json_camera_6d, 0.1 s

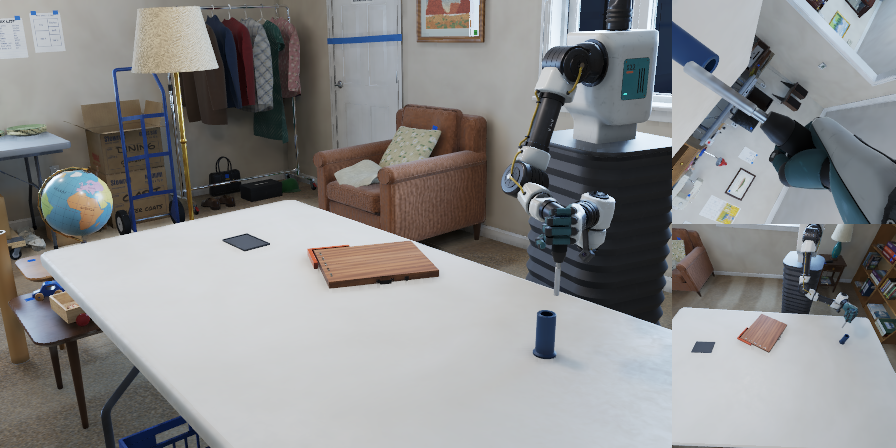R 407 22 1396, -99 7 -10, 11 25 -96, 0, tips 35 65 102, 20 38 68, 5 37 68, -9 34 62, -23 34 56. Base. Camera 692, -4 -96 -29
{"arm": {"position": [0.407, 0.022, 1.396], "rotation": [0.043, 0.966, 0.254, 0.112, 0.248, -0.962], "gripper": 0.000, "thumb": [0.035, 0.065, 0.102], "index": [0.020, 0.038, 0.068], "middle": [0.005, 0.037, 0.068], "ring": [-0.009, 0.034, 0.062], "little": [-0.023, 0.034, 0.056]}, "base": [0.000, 0.000, 0.000]}

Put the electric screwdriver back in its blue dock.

{"arm": {"position": [0.406, 0.021, 1.397], "rotation": [0.048, 0.966, 0.253, 0.113, 0.247, -0.962], "gripper": 0.000, "thumb": [0.034, 0.069, 0.099], "index": [0.021, 0.046, 0.056], "middle": [0.005, 0.046, 0.057], "ring": [-0.009, 0.043, 0.051], "little": [-0.023, 0.043, 0.052]}, "base": [0.004, 0.003, 0.011]}
